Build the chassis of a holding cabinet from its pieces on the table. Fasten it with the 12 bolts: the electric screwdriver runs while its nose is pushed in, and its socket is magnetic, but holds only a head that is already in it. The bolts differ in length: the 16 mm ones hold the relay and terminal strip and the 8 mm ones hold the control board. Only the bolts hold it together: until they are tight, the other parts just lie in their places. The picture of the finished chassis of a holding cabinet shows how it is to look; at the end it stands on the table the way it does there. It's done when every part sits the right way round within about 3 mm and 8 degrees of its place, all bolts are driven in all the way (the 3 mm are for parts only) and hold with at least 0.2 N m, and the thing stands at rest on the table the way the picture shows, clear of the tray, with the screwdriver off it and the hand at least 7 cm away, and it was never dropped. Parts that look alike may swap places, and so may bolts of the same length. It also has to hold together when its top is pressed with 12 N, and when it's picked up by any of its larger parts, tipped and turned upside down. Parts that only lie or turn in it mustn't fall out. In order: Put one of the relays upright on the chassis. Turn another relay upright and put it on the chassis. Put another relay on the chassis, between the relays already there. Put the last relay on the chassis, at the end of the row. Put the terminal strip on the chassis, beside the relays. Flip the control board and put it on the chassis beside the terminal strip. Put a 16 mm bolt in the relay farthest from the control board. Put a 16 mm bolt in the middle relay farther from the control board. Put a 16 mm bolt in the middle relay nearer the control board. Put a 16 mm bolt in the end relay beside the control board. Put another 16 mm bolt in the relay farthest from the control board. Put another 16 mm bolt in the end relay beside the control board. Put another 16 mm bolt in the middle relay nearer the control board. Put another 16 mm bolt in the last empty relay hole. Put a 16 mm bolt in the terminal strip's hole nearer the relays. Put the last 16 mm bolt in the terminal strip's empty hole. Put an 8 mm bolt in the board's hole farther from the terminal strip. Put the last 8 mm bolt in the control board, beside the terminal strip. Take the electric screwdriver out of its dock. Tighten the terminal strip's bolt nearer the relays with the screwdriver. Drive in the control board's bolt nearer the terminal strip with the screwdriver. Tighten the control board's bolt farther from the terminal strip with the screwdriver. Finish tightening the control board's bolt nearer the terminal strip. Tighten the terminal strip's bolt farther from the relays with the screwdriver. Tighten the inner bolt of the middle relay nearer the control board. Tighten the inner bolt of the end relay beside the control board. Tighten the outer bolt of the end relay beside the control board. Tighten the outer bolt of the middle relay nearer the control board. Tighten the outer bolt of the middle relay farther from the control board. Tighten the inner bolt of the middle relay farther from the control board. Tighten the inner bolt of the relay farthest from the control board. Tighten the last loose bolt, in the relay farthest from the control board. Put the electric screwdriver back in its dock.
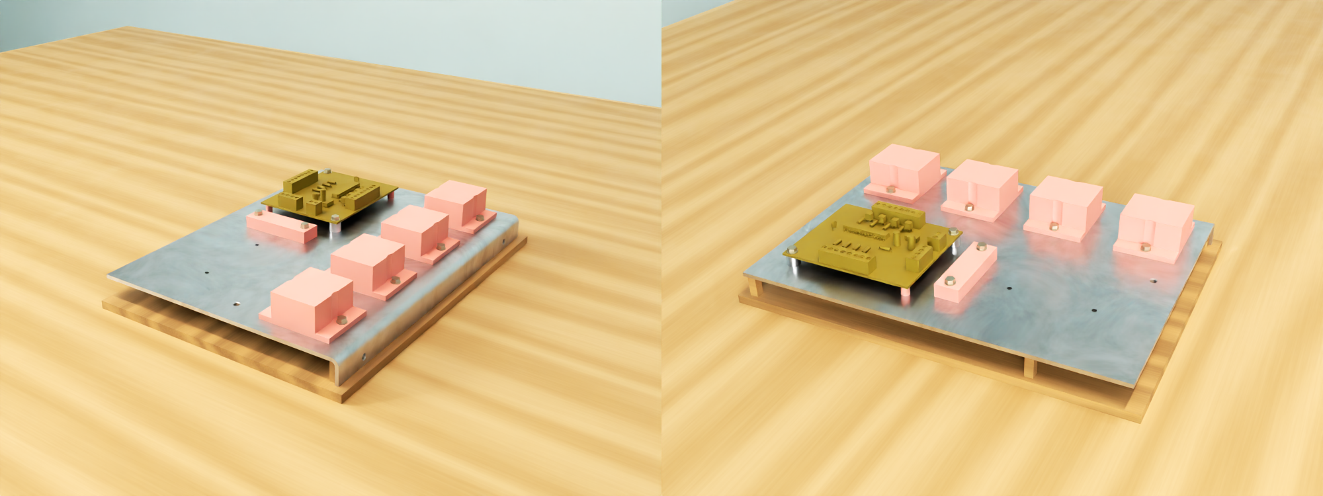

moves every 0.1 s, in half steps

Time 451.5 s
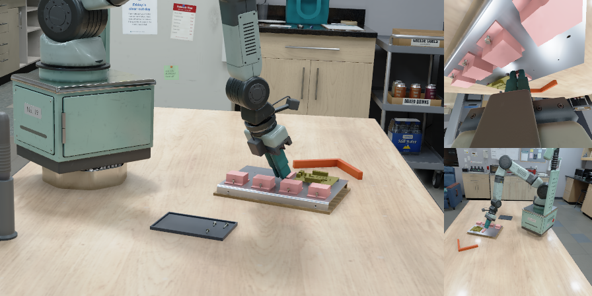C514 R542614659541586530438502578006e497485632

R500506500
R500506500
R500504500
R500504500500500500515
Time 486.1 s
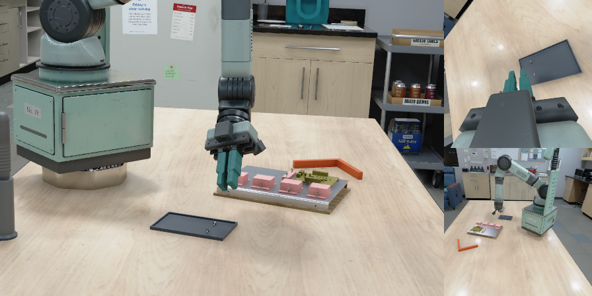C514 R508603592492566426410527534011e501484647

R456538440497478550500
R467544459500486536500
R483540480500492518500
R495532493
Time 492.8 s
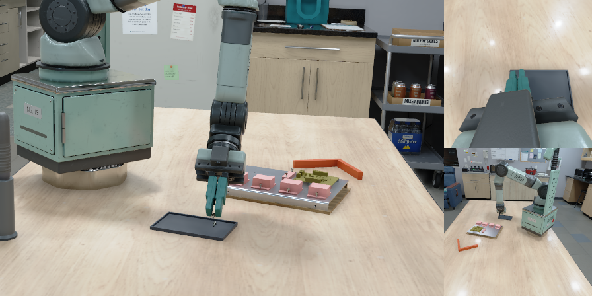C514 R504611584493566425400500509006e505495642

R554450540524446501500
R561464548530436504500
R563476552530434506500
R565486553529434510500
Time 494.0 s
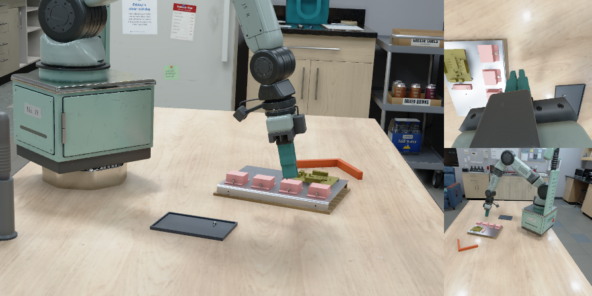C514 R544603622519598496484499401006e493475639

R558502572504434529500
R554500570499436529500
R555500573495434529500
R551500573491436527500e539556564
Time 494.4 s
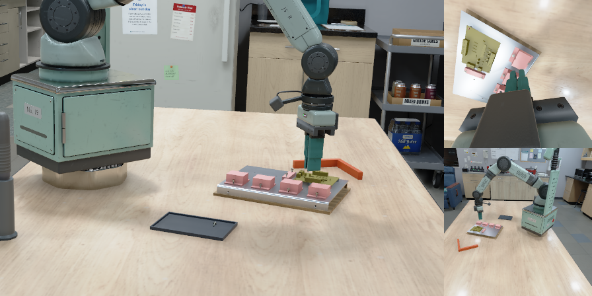C514 R557603637498600499534499406006e501485648

R550500574487436525500
R551498577484434523500
R550500574480434521500
R547506575479434521500
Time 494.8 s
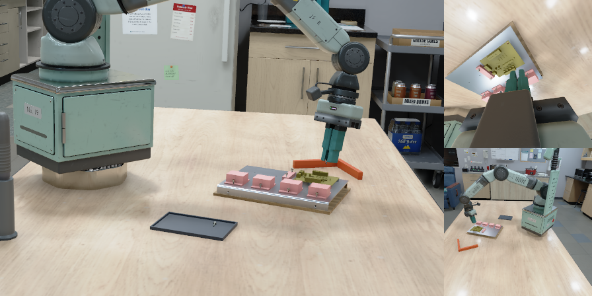C514 R567603652485598484571499430006e509499663

R542516568479442516500
R533526555482454509500
R521534538488468505500
R512536521494482504500
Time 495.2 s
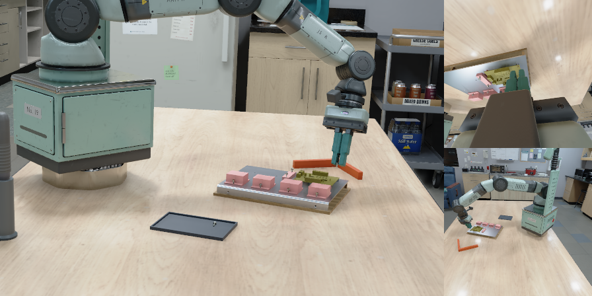C514 R574609664485593465592500461006e511514676

R505530507
R504520502
R502514501
R500508500
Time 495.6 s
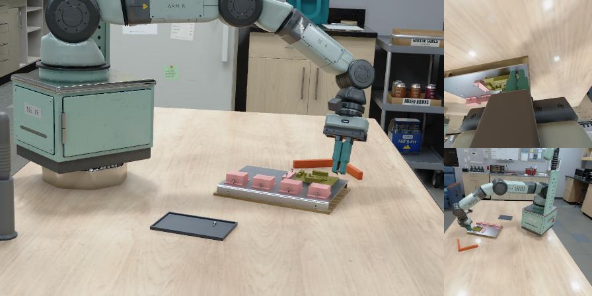C514 R575613665486592465593500462006e512520677

R500502500
hold
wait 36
R500502500
R500504500501500498500
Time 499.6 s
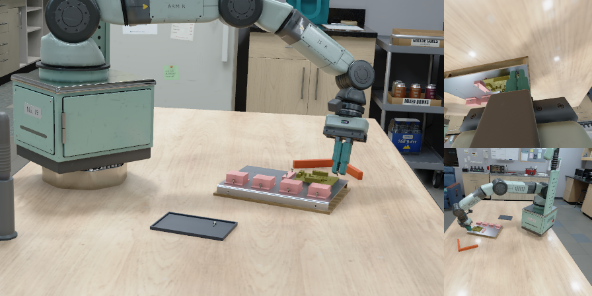C514 R575614665486593465593500462006e512520677

R500504500
R502504501
R500506500
R500506500
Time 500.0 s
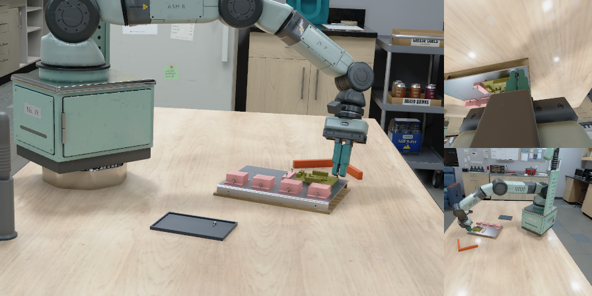C514 R575615665487593465593499462006e512521677

R500504500
hold
hold
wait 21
R500500500499502502500
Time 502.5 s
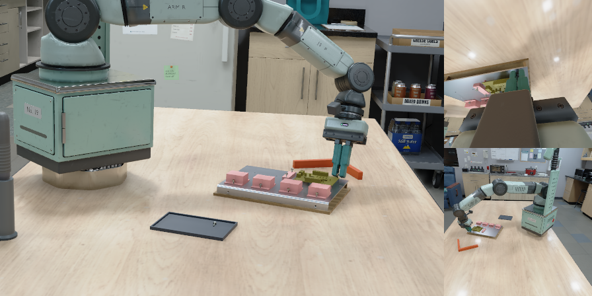C514 R575615665486593465592499462006e512521677

hold
R498500499499502502500
R500500500
hold
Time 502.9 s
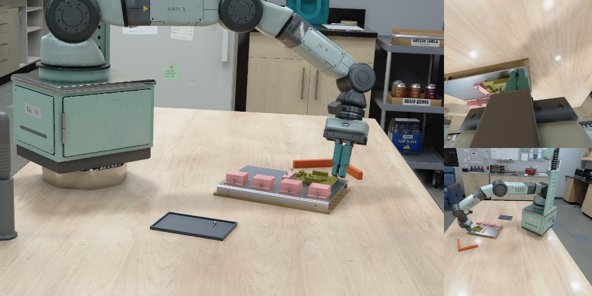C514 R575615665485592465592500461006e512523677

R500500500
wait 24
R500502500
hold
R500502500
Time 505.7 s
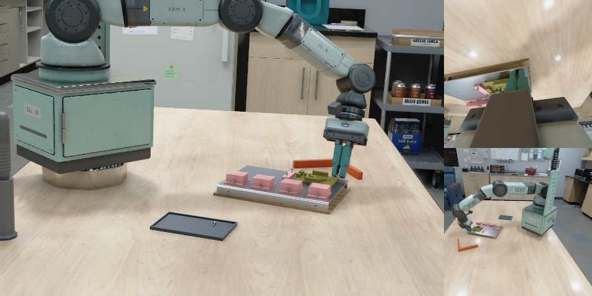C514 R575615665485592465592500461006e512523677

R500502500500500500514
R500502500500500500505
hold
hold
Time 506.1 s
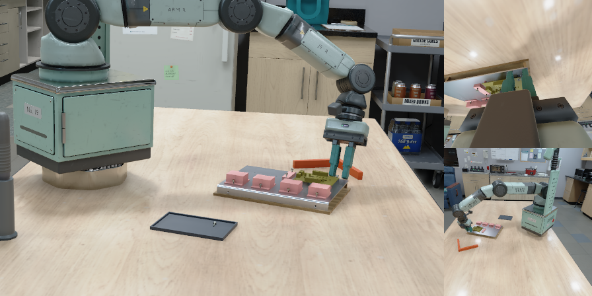C514 R575616665485592465592500461012e512523677

hold
hold
hold
hold
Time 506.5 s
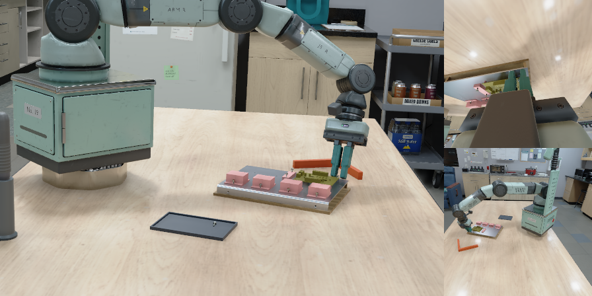C514 R575616665485592465592500461011e512523677

hold
hold
hold
Re501500494
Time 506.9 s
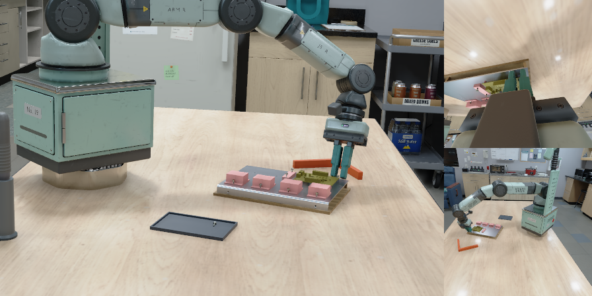C514 R575616665485592465592500461011e512523677

hold
hold
hold
hold
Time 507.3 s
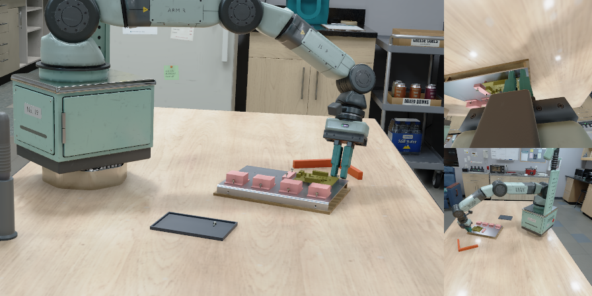C514 R575616665485592465592500461011e512523676

hold
hold
hold
hold
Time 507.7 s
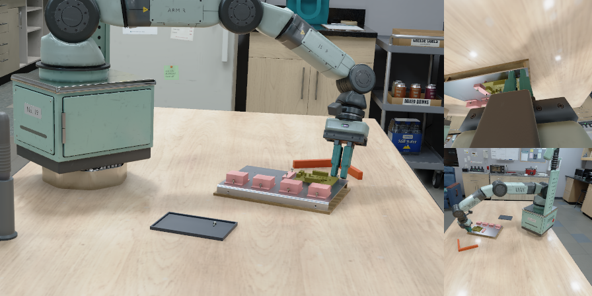C514 R575616665485592465592500461011e512523676

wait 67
R500492500
R500480500
R493464487504510497500
R481456470509526496500
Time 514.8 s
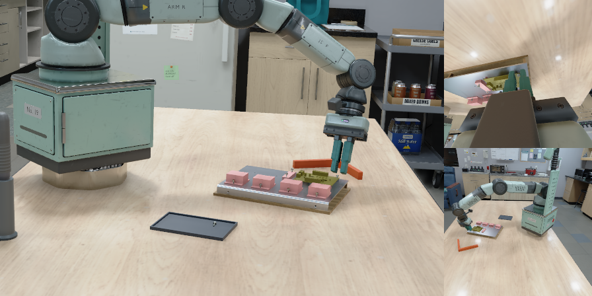C514 R574612664485593466591500458011e512518675

R471458452516544490500
R463472441521556486500
R456484436520562483500
R453494434519564480500
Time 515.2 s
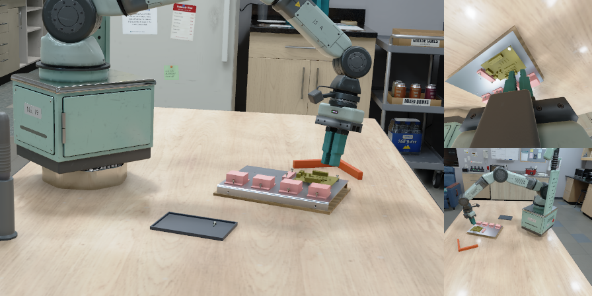C514 R566605652485598485567499426011e509500661

R453498434518564478500
R453498434514564476500
R450500435509564473500
R450502439506562474500
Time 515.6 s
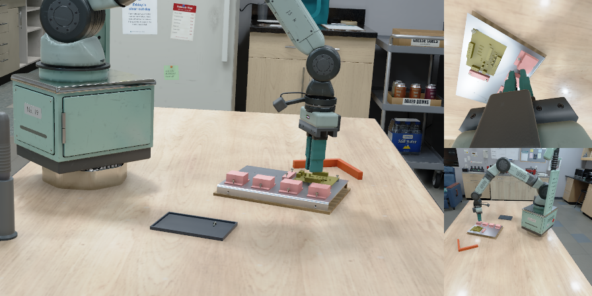C514 R555605637501600499524499403011e502485648

R447500440503564472500
R446500444501564471500
R445498445496564471500
R446498446493564474500
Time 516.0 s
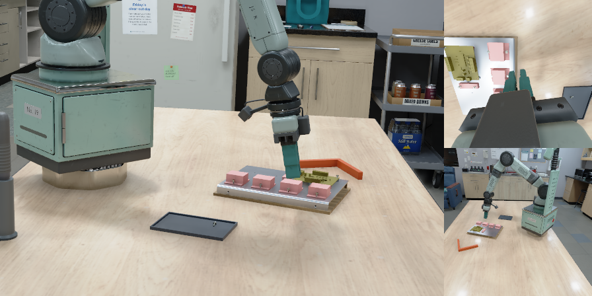C514 R543605625521597494475500403011e494476641

R449498445488564474500
R447500444486562475500
R446500448482564478500
R446500453480562481500
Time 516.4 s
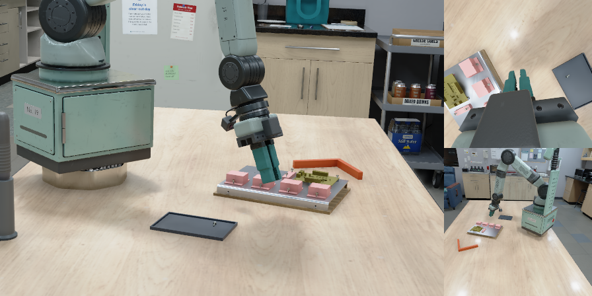C514 R532605613531591471432500426011e493474644

R444502452478564482500e523520547
R443502453474564485500
R442500455472564488500
R442500455473564491500e532546570
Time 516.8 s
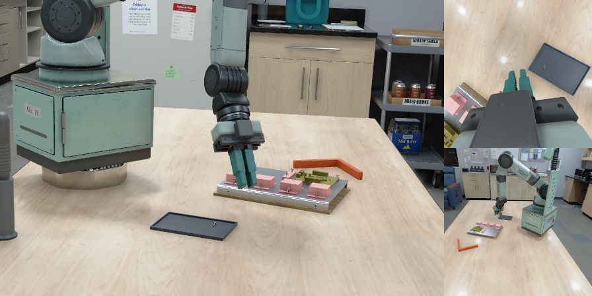C514 R518605603519579442405499468011e499480656

R446508457473562495500
R450516461474560498500e535568551
R458526468476552499500
R467536477481540502500
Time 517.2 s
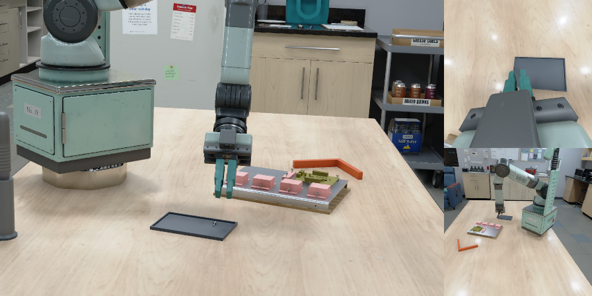C514 R508607595494567426400500508011e506493665

R477536488489526504500
R490530497
R500520500
R502508501
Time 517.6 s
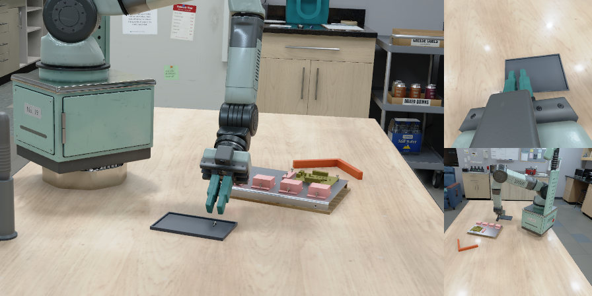C514 R504614592481562424403500523011e509501663

hold
hold
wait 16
R499508497
R499518497498500499500
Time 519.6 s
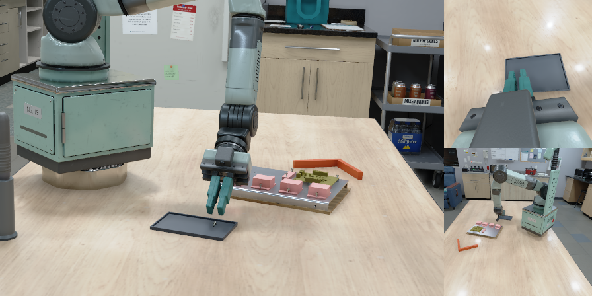C514 R504615592482562424403500523011e510502663

R499522497
R501520498
R500516500
R500508500500500500489
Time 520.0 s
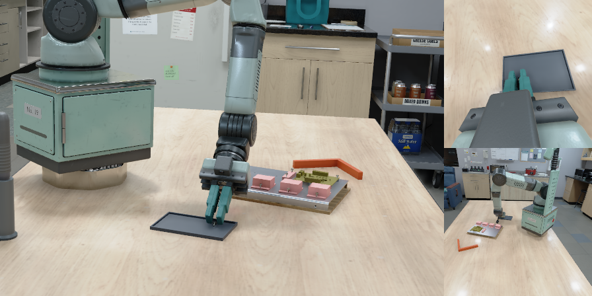C514 R504619592482561423403500523011e511506663

hold
R500502500
hold
hold
hold
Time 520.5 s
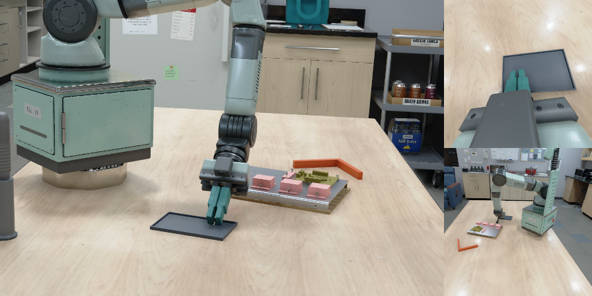C514 R504620592482561423403500523006e511507663

hold
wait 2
Re497488461
hold
hold
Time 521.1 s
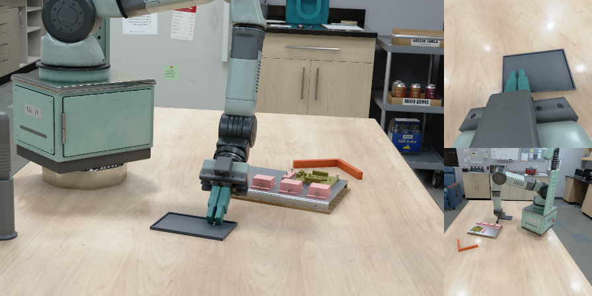C514 R504620592482561423403500523006e511505658

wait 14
R500500500
R500490500
R500476504503500499500
R503458521511500492500
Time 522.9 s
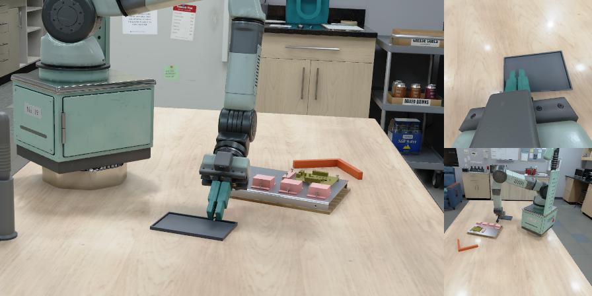C514 R504616593482563424403501523006e510502658

R505444543520500483500
R511444568533498474500
R518452589546498467500
R527472598556502465500
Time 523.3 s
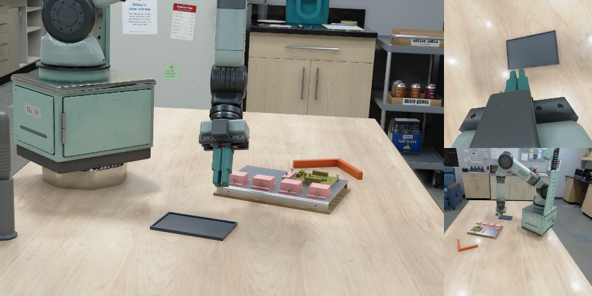C514 R507605609499583445404515524006e499479659

R537488601564502467500
R553494600567502473500
R567496594566502480500
R581498588563500487500
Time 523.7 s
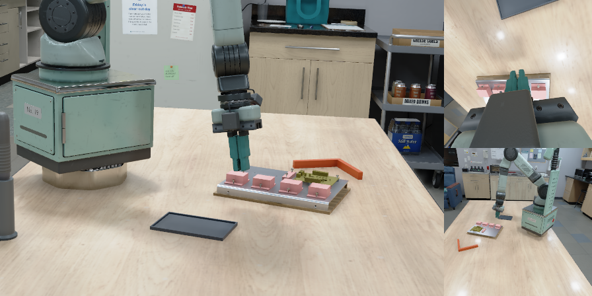C514 R519603630516598489408519535006e489468646

R589498581555498492500e521520517
R594502576549498496500
R588506569542498501500
R583514562536498505500
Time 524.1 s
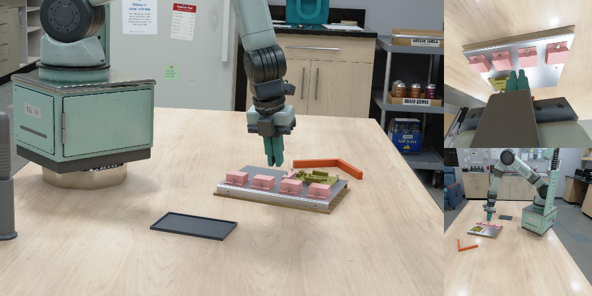C514 R539604646517596523408507538006e495474650

R571522551527498505500e540558509
R550530539519498503500
R529534523511500501500
R513530511
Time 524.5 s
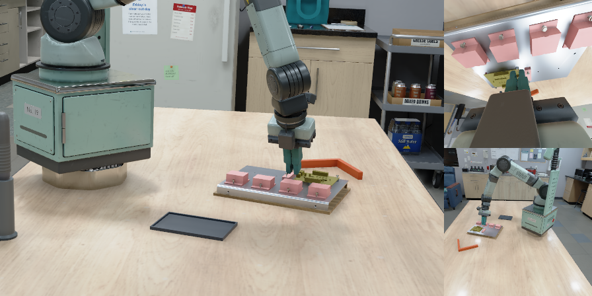C514 R548610653514593535407500537006e502485651

R505526503502500501500
R500518500
R500510500
hold
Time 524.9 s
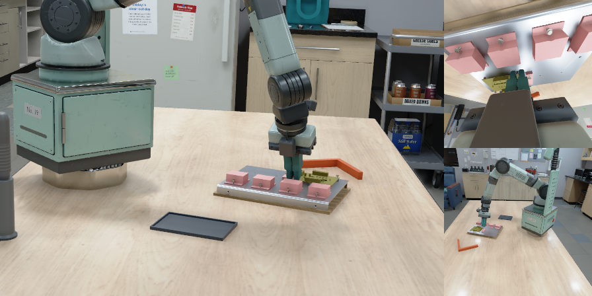C514 R548614654514592536407500537006e503488650

hold
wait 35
R501502498501500498500
R499504497499500497500
R499504497
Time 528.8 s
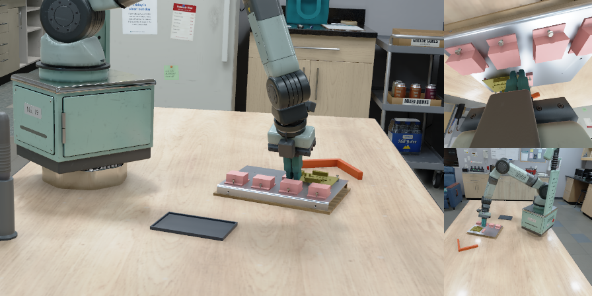C514 R548614653515592535407501537006e503488649

R501504498
R500506500
R500506500
R500504500
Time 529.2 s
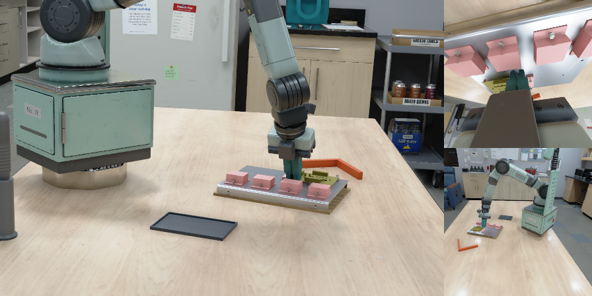C514 R548615653515592535407501537006e504489649

hold
hold
hold
Re497498483
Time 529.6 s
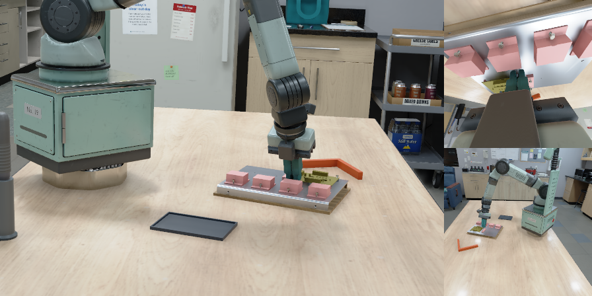C514 R548615653515592535407501537006e504489649

hold
hold
hold
hold
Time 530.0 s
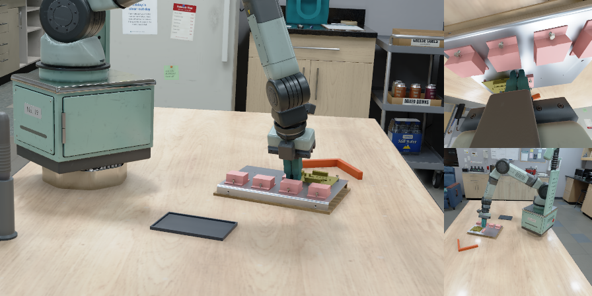C514 R548615653515592535407501537006e503489647

hold
hold
hold
hold
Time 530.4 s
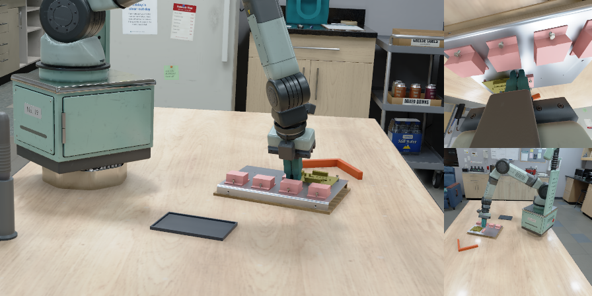C514 R548615653515592535407501537006e503489647

hold
hold
hold
hold
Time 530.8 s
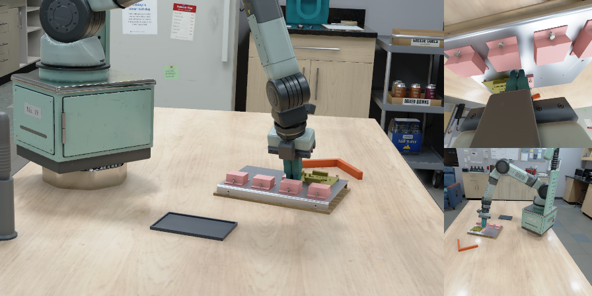C514 R548615653515592535407501537006e503489647

hold
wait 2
R500500500502500501500
R500500500504500502500
hold
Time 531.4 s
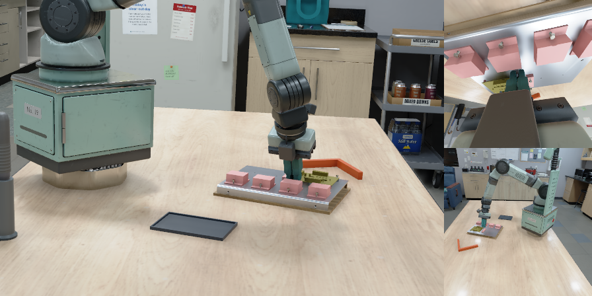C514 R548615653514592536407500537006e503490646

hold
hold
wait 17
R501500498497500501500
R501500498496502500500
